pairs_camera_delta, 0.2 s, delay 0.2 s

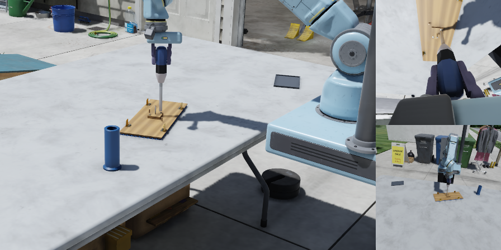R -97 -196 1804, -2 98 21, 100 0 7, 33. Base. Camera 680, 4 -93 -37

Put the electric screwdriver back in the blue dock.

position x=-15 y=-27 z=-75 rotation rx=-0.3 ry=-2.6 rz=-0.5 grip=-33
